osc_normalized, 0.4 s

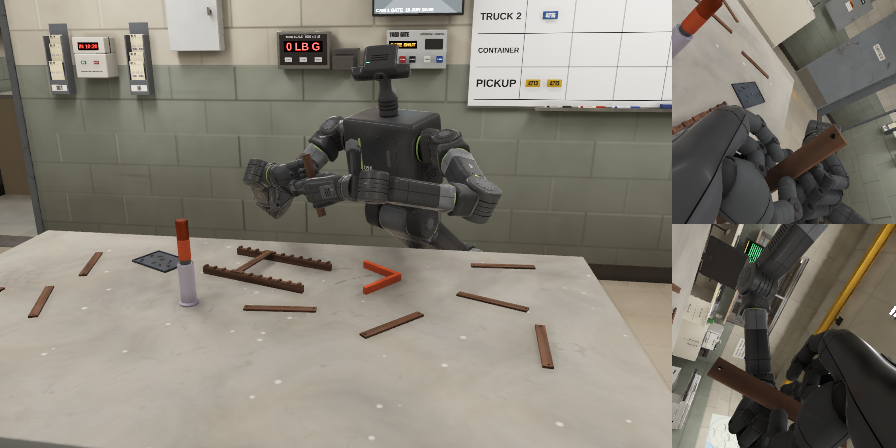R 520 114 240, 46 88 -9, -84 47 25, 18, tips 17 24 106, 17 70 107, 7 44 74, -10 40 66, -21 39 60. L 530 118 270, -56 -82 -4, -81 54 24, 7, tips 17 -31 106, 18 -63 107, 6 -45 63, -10 -43 56, -22 -42 51. Base. Camera 1555 1134 618, -70 -64 -31, -67 74 -1

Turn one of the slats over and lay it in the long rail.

[0.047, 0.089, -0.011, 0.084, -0.062, -0.022, 0.62, 0.000, 0.000, 0.000, 0.000, 0.000, 0.000, 0.000, 0.000, 0.000, 0.000, 0.000, 0.000, 0.000, 0.000, 0.000, 0.000, 0.000, 0.000, 0.000, 0.000, 0.000, 1.00, 0.000, 0.000, 0.000, 0.000, 0.000, 0.000, 0.000, 0.000, 0.000, 0.000, 0.000, 0.000, 0.000, 0.000, 0.000, 0.000, 0.000, 0.000]
